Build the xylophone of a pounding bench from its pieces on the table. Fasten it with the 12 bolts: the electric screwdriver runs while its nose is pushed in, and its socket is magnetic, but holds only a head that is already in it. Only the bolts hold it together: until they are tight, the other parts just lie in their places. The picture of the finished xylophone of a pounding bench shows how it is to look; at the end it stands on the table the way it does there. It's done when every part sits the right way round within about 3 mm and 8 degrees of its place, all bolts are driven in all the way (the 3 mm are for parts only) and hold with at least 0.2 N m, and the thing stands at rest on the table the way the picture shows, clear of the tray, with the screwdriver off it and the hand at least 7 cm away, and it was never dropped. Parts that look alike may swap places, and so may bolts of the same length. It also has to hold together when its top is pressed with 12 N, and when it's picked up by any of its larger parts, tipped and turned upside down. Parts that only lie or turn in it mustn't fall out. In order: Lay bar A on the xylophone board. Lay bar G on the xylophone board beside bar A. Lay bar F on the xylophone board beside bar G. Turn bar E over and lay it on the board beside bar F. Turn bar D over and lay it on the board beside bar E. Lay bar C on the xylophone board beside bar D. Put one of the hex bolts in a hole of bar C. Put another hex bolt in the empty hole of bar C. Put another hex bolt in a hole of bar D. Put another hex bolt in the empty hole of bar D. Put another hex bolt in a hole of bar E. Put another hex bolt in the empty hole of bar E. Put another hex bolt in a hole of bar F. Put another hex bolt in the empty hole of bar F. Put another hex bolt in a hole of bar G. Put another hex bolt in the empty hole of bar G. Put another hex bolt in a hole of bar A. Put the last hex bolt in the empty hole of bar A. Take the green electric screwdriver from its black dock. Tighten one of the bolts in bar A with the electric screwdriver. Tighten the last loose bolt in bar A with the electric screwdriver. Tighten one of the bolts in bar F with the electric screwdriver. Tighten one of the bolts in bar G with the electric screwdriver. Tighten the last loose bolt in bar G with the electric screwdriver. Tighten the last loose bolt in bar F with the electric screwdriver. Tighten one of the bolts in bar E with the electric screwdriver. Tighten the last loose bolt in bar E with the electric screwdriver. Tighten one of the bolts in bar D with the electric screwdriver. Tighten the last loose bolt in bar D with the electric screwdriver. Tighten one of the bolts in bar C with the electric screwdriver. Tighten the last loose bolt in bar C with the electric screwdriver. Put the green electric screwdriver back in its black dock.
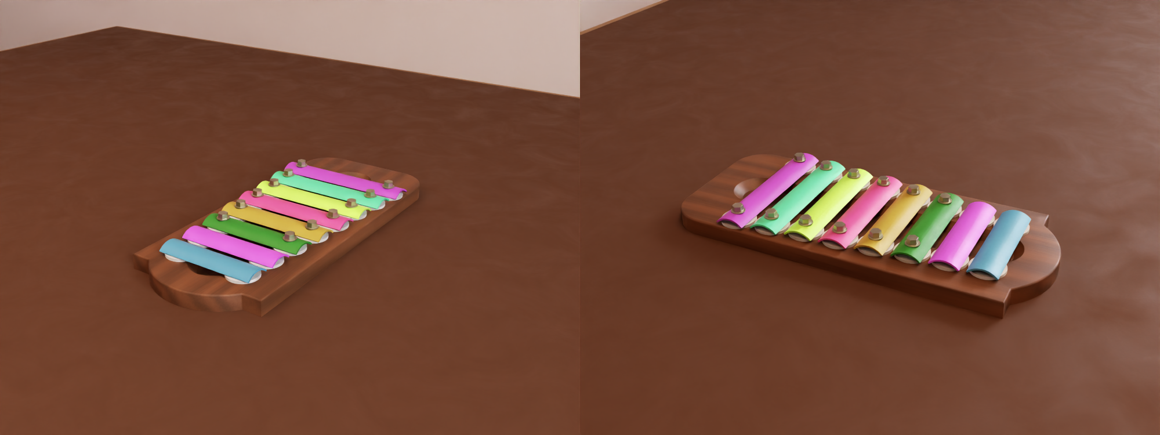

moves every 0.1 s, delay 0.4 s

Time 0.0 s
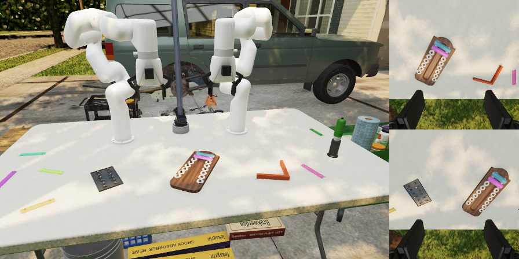C524 R456573482500600500598500518089e375514551 L528572493500600500599500517089e574511589

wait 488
L501500500500499500500
L507503501500496500500
L514506503500493500500
L517506504500491500500
L517505504500490500460
L523507505500488500460
L529509506500485500460
L531511508500483500460
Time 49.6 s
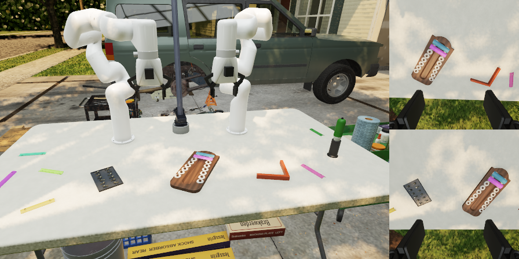C524 R456573482500600500598500518089e375514551 L531573493500600500597500523089e574512590

L533512509500483500460
L533511508500483500460
L534511509500481500460
L532511510500482500468
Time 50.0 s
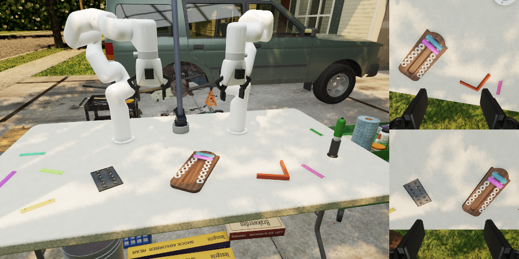C524 R456573482500600500598500518089e375514551 L541576495500600500591500541076e576513596

L534511510500481499500
L532511510500482499500
L532511510500482500500
L532512511500482500500
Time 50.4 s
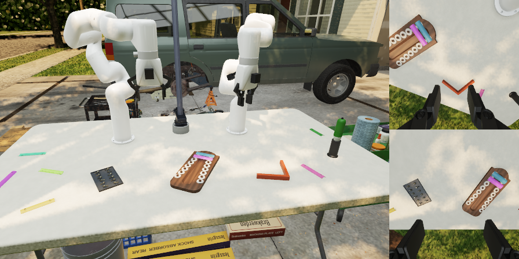C524 R456573482500600500598500518089e375514551 L555581499500600500577500564039e577516603

L532511511500482500500
L532511511500481500500
L530511510500482499500
L532511513500482499500
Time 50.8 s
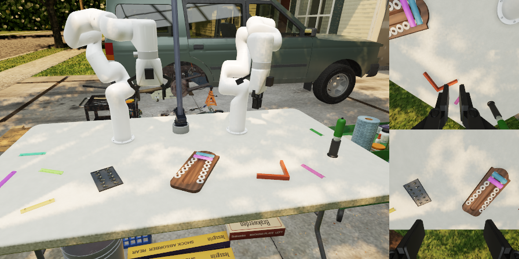C524 R456573482500600500598500518089e375514551 L570586503500600500556500583016e575518610

L532511514500482500500
L532512515500482500500
L530514515500482499500
L529513514500482499500
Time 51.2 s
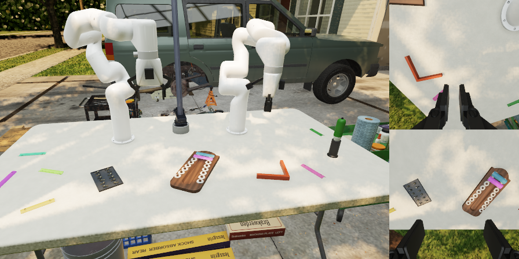C524 R456573482500600500598500518089e375514551 L584591508500600500530500595016e571520613

L529512513500482500500
L530512514500482500500
L531513515500481499500
L530513515500482499500
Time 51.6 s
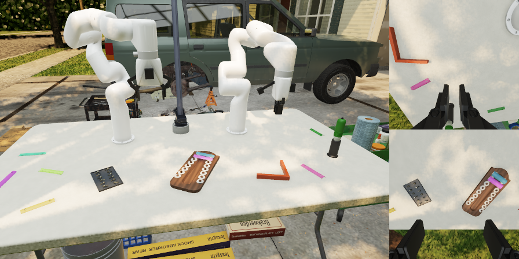C524 R456573482500600500598500518089e375514551 L598597514500600500502500600016e567521615

L529514516500482500500
L530514517500482500500
L530514518500482499500
L529513518500482499500
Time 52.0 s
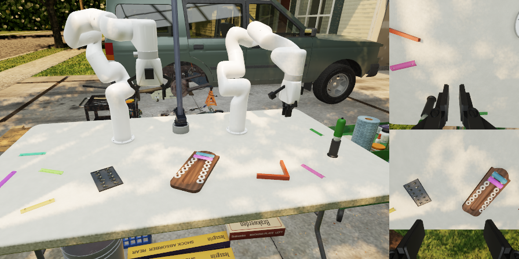C524 R456573482500600500598500518089e375514551 L611602520500600500474500597016e563519613

L528513517500482499500
L528514516500482499500
L528515517500481499500
L527515519500482500500
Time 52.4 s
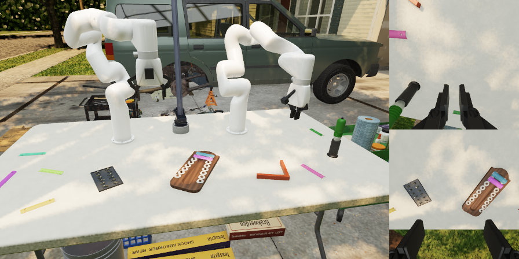C524 R456573482500600500598500518089e375514551 L625609527500600500448500586016e562516608

L527515520500482500500
L527514520500482499500
L528514521500482499500
L527514521500482499500
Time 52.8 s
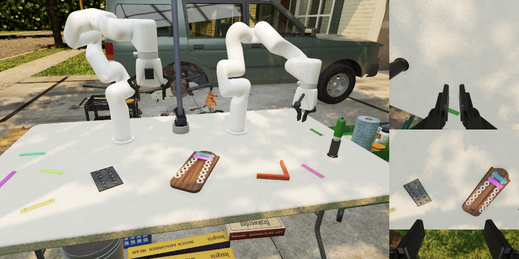C524 R456573482500600500598500518089e375514551 L637615535500600500426500568016e563513600

L526514521500482499500
L526514520500482499500
L526515521500482500500
L525515521500482500500
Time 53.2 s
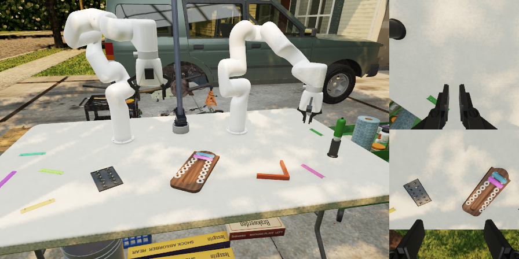C524 R456573482500600500598500518089e375514551 L649622543500600500411499545016e568511589

L527516523500481499500
L527515523500482499500
L526515525500483500500
L525517523500484499500
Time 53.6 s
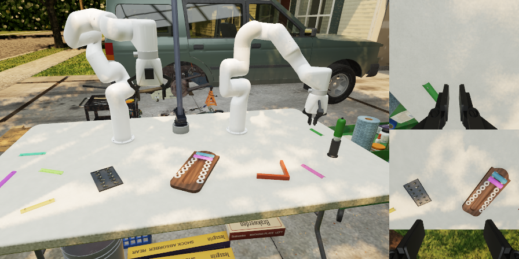C524 R456573482500600500598500518089e375514551 L661628552499600500402499518016e575511574

L522519521500485499500
L513517514500491500500
L505512507500496499500
L501507501
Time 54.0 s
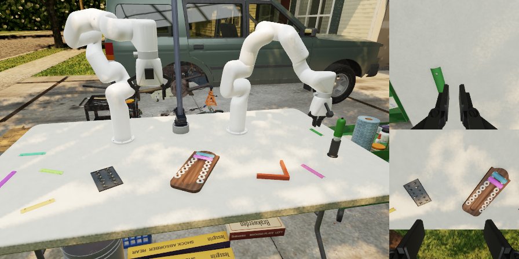C524 R456573482500600500598500518089e375514551 L673635563499600500401499490016e586516557

hold
hold
hold
L500500500
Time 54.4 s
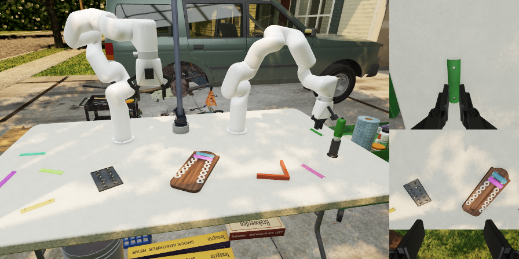C524 R456573482500600500598500518089e375514551 L680642569500600500403500475016e595522552

hold
hold
hold
hold
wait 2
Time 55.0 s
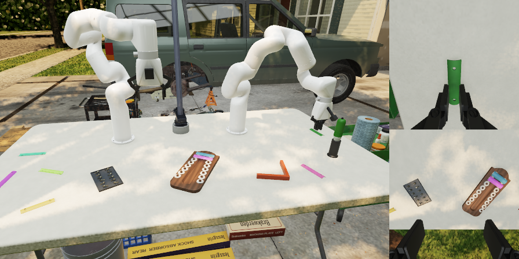C524 R456573482500600500598500518089e375514551 L680643569500600501403500475016e595522552

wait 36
R500499501500502500500 L500501500
R501497503500506500500 L500503501
R501496505500509500500 L500507501
R501496505500509500460 L500509501
R501497506500509500460 L499509501
R501498506500509500460 L499507501
R500498506500509500460 L498506498
R500497507500509500460 L497504498
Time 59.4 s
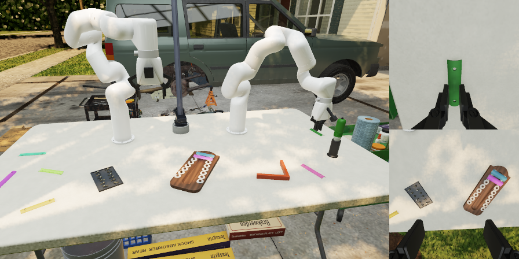C524 R456572483500600500600500509089e375514552 L680644570500600500403500475016e596522551

R501495508500512500461 L493503496500499501500
R502495509500516500500 L490503494
R502494509500517500500 L487504492500499501500
R502494509500518500500 L483504490500498500500
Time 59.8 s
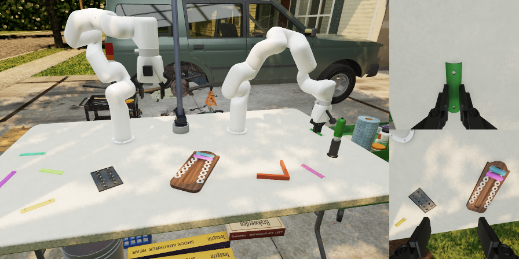C524 R456571486500600500600500496069e374514553 L679647570500600500403501475016e598524551

R502494510500518500500 L481504488500497501500
R502495510500518499500 L481504487499497501497
R502496510500518499500 L480504487499498501509
R502497510501518500500 L480504487500498502500
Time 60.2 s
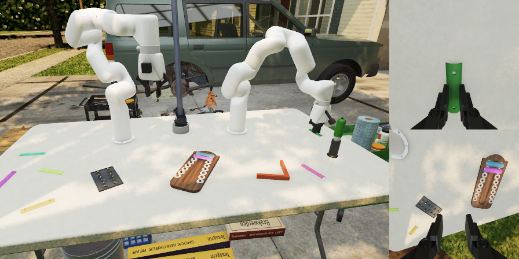C524 R457568489500600499596500474032e374515556 L677647568501600501404501473017e596522551

R503496511501518500500 L480503487500498502500
R503496509500518500500 L480503488500498501500
R503497509500518500500 L480503489500497501500
R503498509500518500500 L480503488500497502500e489496500
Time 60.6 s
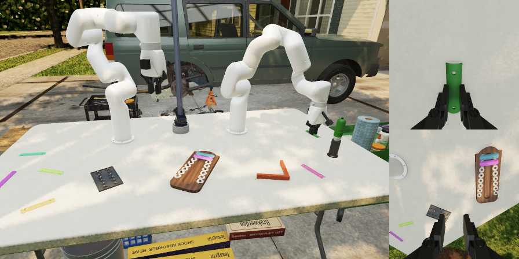C524 R458566494501600499585499448030e374515559 L670647563502600500405502469017e590519552

R503498509500518500500 L481503488500498502500
R503499508500518500500 L480504487500498501500
R503499507500518499500 L480504487500497501500
R503499508500518499500 L479505487500497502500
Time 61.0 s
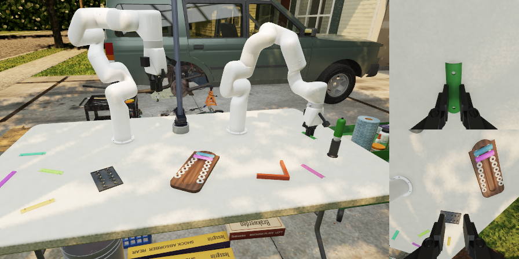C524 R459565498501600499567499426030e374515562 L663647558501600500406501465017e585517553

R503499508500518500500 L479505487500498502500
R503500508501519500500 L477505486499498502500
R504500508501518500500 L476505486500498502500
R505500508500518500500 L476505486500498502500
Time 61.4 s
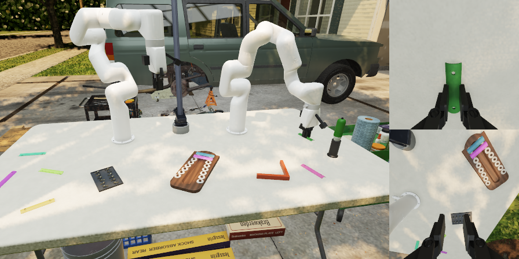C524 R461564502501600499544499410030e375516564 L656647553501600501408502461017e580515555

R505500508500518500500 L475505485500498502500
R504501507500518499500 L475505486500498503500
R504501506500518499500 L475504488500498503500
R505501506500518500500 L474503488500498502500
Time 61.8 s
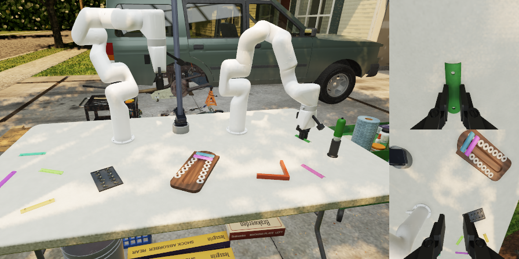C524 R462564505501600499517499401030e376516567 L649647548502600500410502457017e577513559

R505502506500518500500 L475503488500498502500
R505502506500518500500 L476503488500498502500
R505503506501518499500 L475503488500498503500
R506503506500518499500 L475503489500498503500
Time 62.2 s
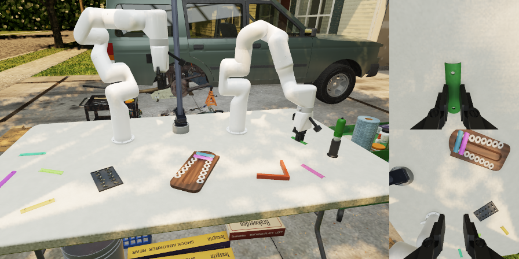C524 R464564508501600499488499401030e377516570 L642647542502600500412502453017e574511564

R505503505500518500500 L474503489500497502500
R505503505500518500500 L474503488500497502500
R505504504500518499500 L476503488500498502500
R505505504500518499500e502500502 L476503488500498502500
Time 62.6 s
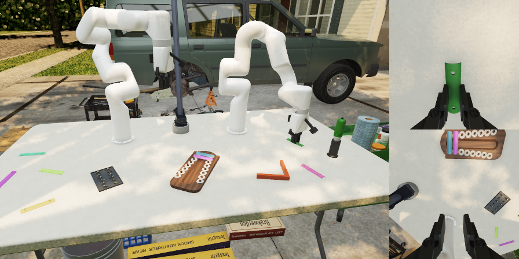C524 R467565511501600499461499408030e379517572 L634647536502600501414502450017e575510573

R505506504501518500500 L476503487500498502500
R505507506501517500500 L476502487500498502500
R506507505500517499500 L476502488500497502500
R506506504500518499500 L477502489500497501500
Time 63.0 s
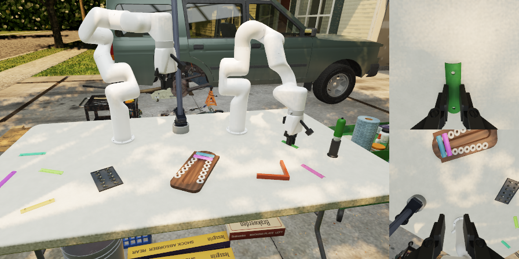C524 R469567513501600498437500423030e381517575 L626647531501600500416501445017e574510578

R506506504500519499500 L477502488500498501500
R506505504500518499500 L478501487500497501500
R507506504500518500500 L477502486500497501500
R507508503500518500500 L478503486500497501514
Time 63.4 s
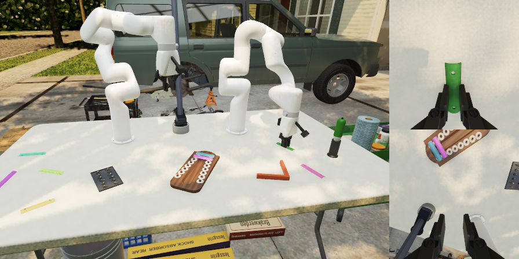C524 R471569515501600499418500442030e383517576 L617647525501600500419501442017e573510580

R507509503501518499500 L478504487500498501500
R505508503501518499500 L479505488500498501500
R506508504500518500500 L477505488500498501500
R507509504500518500500 L477504488500497501503
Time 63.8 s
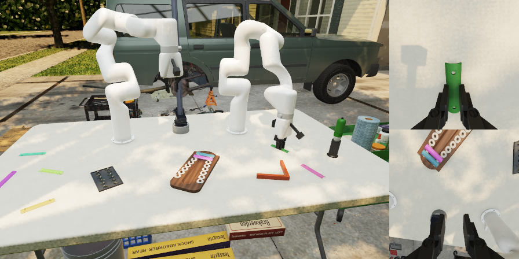C524 R474572517502600498405501468030e385517578 L608647519501600500422501438017e573510579

R507510503500518499500 L478504489500497501491
R508510502500518499500 L478503489500498501500
R507510502500518499500 L478503489500498502500
R507511502501518499500 L477503488500497502500
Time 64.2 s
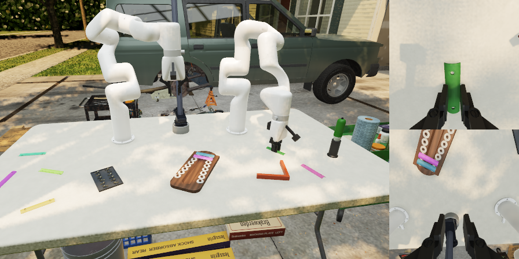C524 R477576518502600499400502496030e388518580 L601647513501600500425501434025e572510576

R507511502500517499500 L477503488500498501500
R508511502500518499500 L478503488500498501500
R509511501500518499500 L479503488500497501500
R508512499501518500500 L479504487500498501500
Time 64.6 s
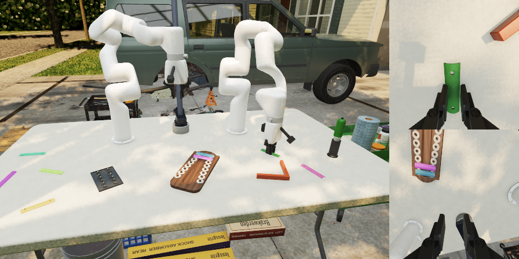C524 R480580519502600498403502524030e391518581 L592647508501600500428501431016e570510573

R508513500501518499500 L479504487500498501500
R509512501500518499500 L479505489500498501500
R509513501500518499500 L479505489500498501500
R508514501500518499500 L478504488500498501500
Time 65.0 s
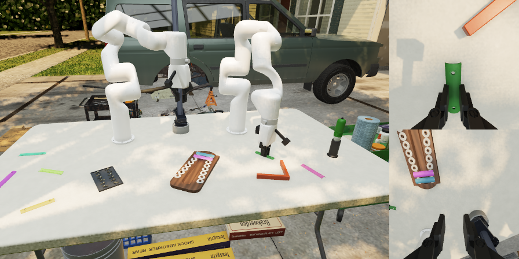C524 R484585520503600498413503549030e394518582 L584647502501600500431501427017e568510570

R508513502500517499500 L478504488499498501500
R510513502500518499500 L479504489499497501500
R510514501501518499500 L479504489500497501500
R509514501501518499500 L478504489500498501500
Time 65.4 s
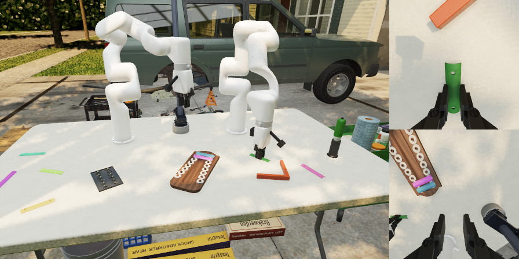C524 R487591520503600498431503572030e398517582 L576647496501600501434501425017e565510565

R508514500500518499500 L478504489499498501500
R509515500500518499500 L479504488499498501500
R508515499500517499500 L482505489500498501500
R509516499500517499500 L484504491500499501500
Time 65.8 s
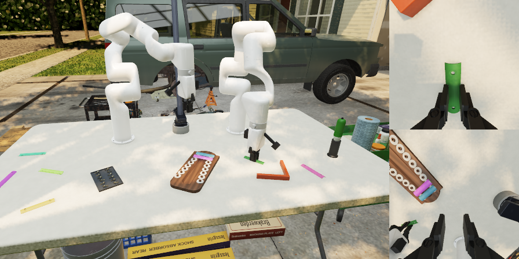C524 R492597521503600498453503588030e402517581 L569647491501600501438501422017e563511561

R510516500501518499500 L486504492499499501500
R509516500501518499500 L488503494499499501500e491502494
R510516500500518499500 L491502496
R510517499500518499500
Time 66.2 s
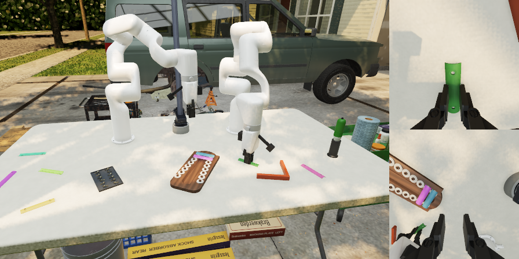C524 R495603521504600498479503598030e407517580 L561647486501600501441501419018e559512558

R511518498500518499500
R511518498500517499500 L498503500
R510516498500515499500
R507512498500512499500 L498503500500500500500
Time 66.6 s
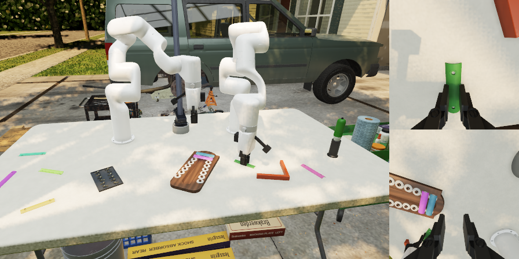C524 R500611521504600498507502600030e412517577 L557647484500600501442501418016e557512556

R504507498500507499500
hold
R501500499500501499500
hold
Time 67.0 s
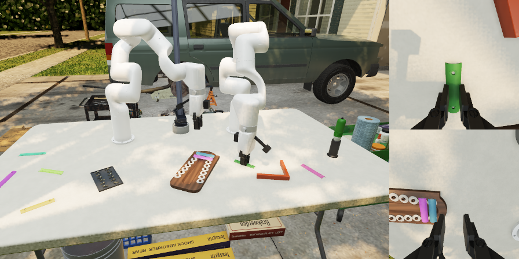C524 R504619520503600498533501594030e420517575 L557647484500600500442500418017e557512556

hold
hold
R502503500500503500500e505504506
R504507499500507500500
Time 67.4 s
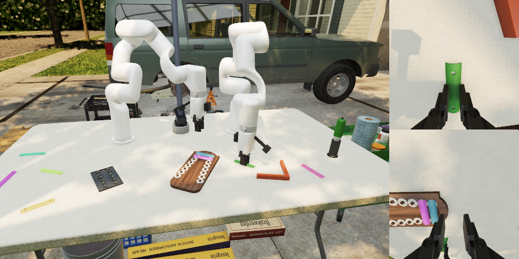C524 R505620519504600498539500592030e421518575 L557647484500600501442501418017e557513556

R505509499500508500500e513509509
R506510497500509499500
R506510499500509499500e513510509
R505509497500509500500
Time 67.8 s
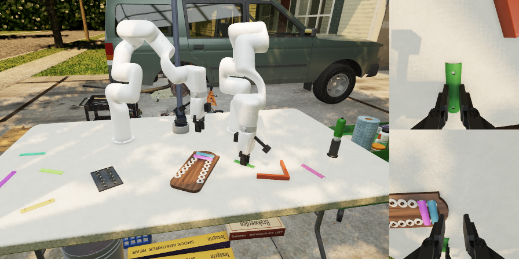C524 R506621519504600498542500591030e422519576 L557647483500600501442501418017e557513556

R503506500501505500500e508507506
hold
hold
hold
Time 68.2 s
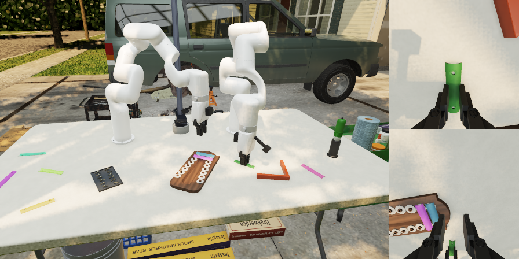C524 R508626518504600497555500584030e428523580 L557647483500600501442501418017e557513556

R500500500
hold
hold
hold
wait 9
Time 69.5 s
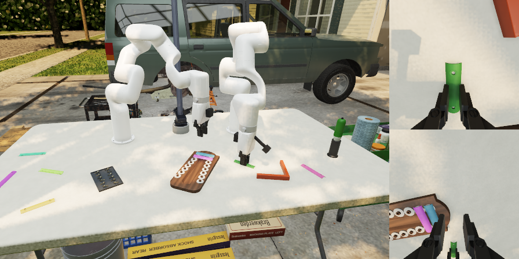C524 R509627518504600498557500582030e430524581 L556647483500600501442501418016e557513556

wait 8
R501500499 L500502501500500500505
R506501497e507506504 L500500501
R512502494e515512507 L500496500
R521503488 L501490498
R526504482500501500500 L502486496500500501500
R519503486 L502489497
R507502496
Le505500500
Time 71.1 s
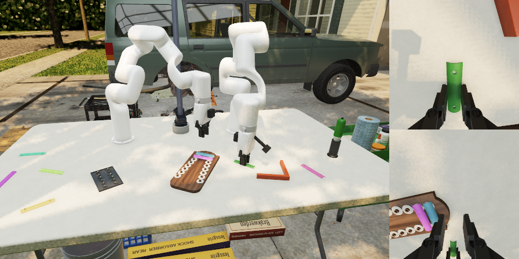C524 R512627517504600497557500582030e434527582 L557647484500600501442501418021e557512557

hold
hold
R500500500 Le504500500
R501500499 L501500500500500500509
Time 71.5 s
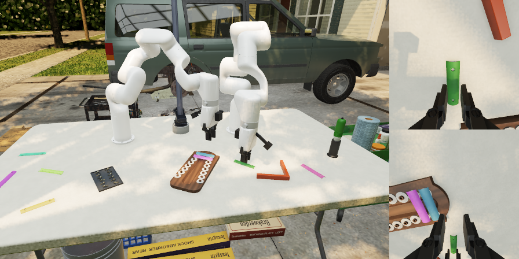C524 R519628511504600497558500582030e442531579 L557642483499600501442500418021e559511560

R515504489 L508498495
R532509477 L517497490501500501500
R540513471500500500500 L524498486502500502500
R542516471 L525500483502501502500e509504485
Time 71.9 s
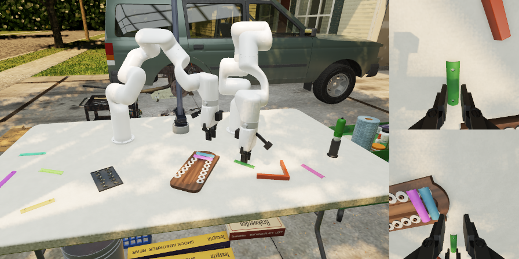C524 R519628511504600497558500582030e442531579 L557642483500600501442500418021e561511559

R533522477 L523502485501500502500
R523527483 L517504488501500502500
R513525491 L510506492
R506517496 L506506497
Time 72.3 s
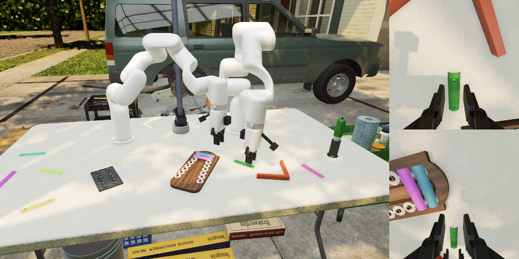C524 R531632503504600497558500582030e453538573 L563642479498600502442500419031e563512557

R502508499 L501504500
hold
R500501500
hold
